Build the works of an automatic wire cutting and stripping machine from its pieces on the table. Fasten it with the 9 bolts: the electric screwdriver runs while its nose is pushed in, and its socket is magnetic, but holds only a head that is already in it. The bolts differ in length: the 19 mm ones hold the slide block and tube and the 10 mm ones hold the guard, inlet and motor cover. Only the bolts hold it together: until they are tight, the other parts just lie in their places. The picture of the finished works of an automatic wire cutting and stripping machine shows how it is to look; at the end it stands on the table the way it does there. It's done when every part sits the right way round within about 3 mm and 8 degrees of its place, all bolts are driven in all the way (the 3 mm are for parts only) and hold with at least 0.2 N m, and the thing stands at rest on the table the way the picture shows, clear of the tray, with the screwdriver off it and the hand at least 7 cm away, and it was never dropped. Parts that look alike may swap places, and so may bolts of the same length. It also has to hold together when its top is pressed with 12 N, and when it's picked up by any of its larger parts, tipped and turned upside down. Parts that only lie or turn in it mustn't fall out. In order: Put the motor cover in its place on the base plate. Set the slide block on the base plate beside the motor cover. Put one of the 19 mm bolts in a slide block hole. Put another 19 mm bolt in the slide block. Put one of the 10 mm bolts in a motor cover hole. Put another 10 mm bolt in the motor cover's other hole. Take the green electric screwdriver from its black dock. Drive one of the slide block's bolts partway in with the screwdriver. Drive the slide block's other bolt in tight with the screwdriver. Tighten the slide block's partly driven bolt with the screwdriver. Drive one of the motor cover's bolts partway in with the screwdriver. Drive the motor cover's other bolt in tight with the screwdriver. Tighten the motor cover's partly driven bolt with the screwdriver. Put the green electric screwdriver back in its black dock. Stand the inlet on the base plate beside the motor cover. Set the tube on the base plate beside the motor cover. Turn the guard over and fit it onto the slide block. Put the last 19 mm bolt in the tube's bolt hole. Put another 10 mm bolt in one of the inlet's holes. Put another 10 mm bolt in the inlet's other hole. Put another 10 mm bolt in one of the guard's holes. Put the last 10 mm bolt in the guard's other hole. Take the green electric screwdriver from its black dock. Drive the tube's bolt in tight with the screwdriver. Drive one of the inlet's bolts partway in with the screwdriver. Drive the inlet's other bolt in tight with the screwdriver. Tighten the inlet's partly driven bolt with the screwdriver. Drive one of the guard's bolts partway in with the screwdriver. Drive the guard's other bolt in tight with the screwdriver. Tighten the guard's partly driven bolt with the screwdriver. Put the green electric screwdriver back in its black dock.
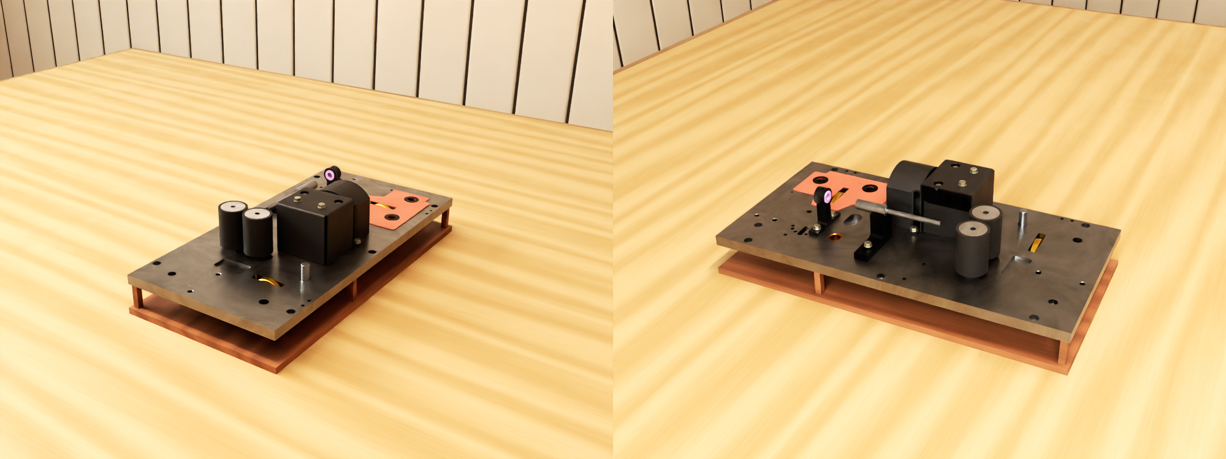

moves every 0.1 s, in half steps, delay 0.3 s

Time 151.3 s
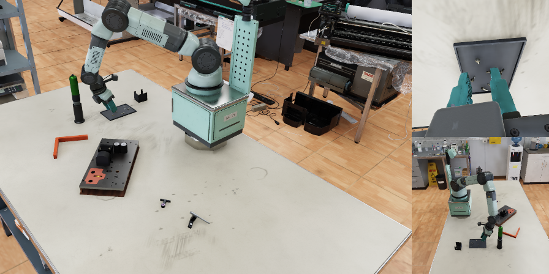C533 R401725650527591532423500564028e424602612

hold
hold
hold
hold
hold
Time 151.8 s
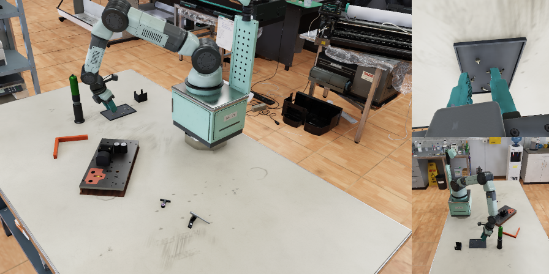C533 R401725650527591532423500564028e424602612

hold
R500502500500500500503
R500504500
R502508501500498500491
R502514501
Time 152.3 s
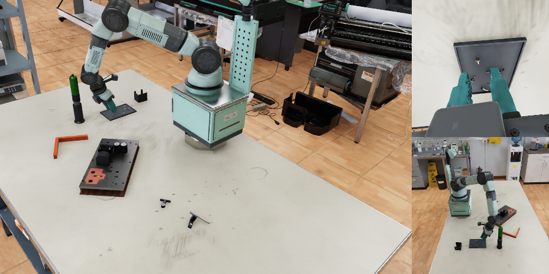C533 R401725650527591532423500564028e424602612

R504518501500498500482
R503520503500498500500
R503520503500498500496
R501514503500498500500
R502510501
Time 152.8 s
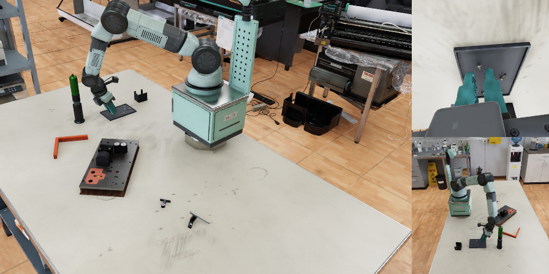C533 R402728650527591533422500563013e423604612

hold
hold
hold
hold
hold
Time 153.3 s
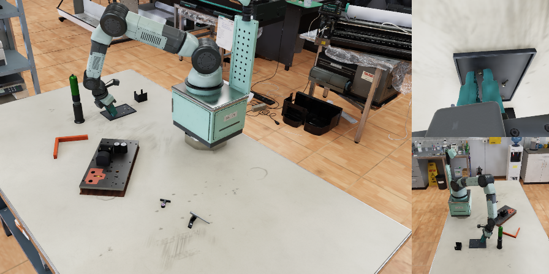C533 R402731651526591533422500562010e422606612

hold
R500502500
R500506500
R500508500
R499508502
R499506502
R500500500
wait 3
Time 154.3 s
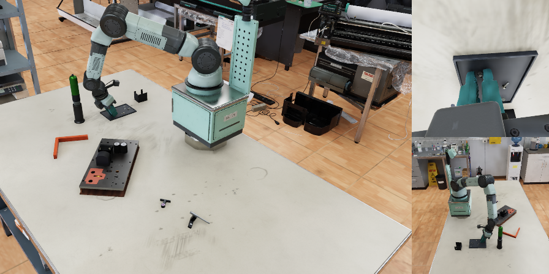C533 R402732651526591533422500562010e421607612

hold
hold
hold
hold
hold
hold
R500500500500500500490
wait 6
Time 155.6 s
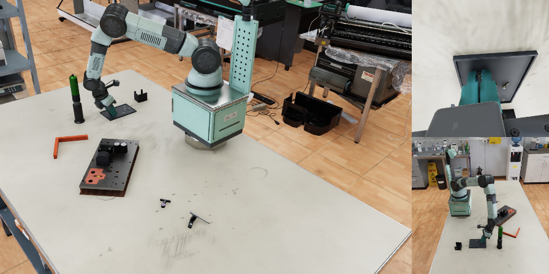C533 R402732651526591533422500562006e421607612

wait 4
R499498502
R499494502
R500490500500498500500
R501486498500494500500
R498486499500488500500
R497488501500480500500
R497494501500476500500
R498502499500478500500
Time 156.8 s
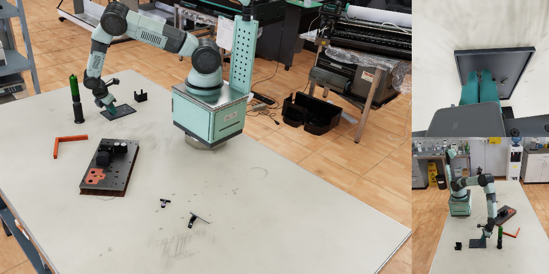C533 R402730651526591534421500561006e422605612

R498508499500482500500
R500512500500486500500
R499510502
R499508502
hold
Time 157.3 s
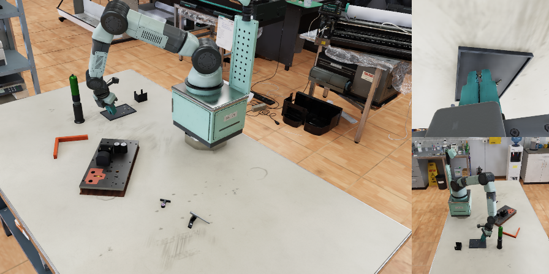C533 R402729651519591538410500544006e423604609

hold
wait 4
R500502500
R500504500
R500506500
R500506500
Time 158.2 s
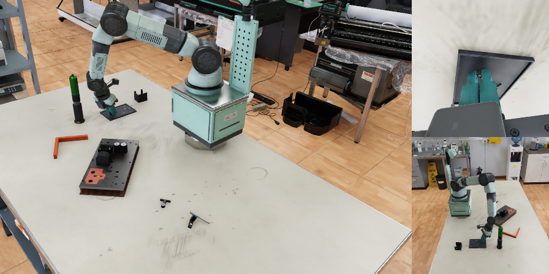C533 R401731651518591538409500542006e423605609

R500506500
R500500500
hold
hold
hold
hold
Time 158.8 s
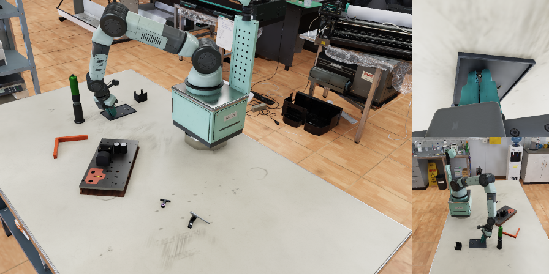C533 R401732651518591538409500542006e422606609

hold
hold
R500500500500500500515
R500500500500500500504
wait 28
R500500500500500500505
R500496500
R500492500503500499506
R501488498508500496500
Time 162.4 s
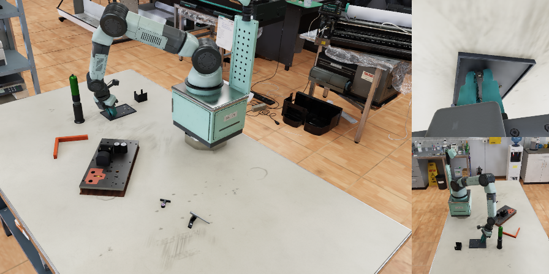C533 R401732651518591538409500542010e422606609

R499486497515500492504
R499486497527500488500
R499484497536500484504
R497484495546500481500
R498484493549500478503
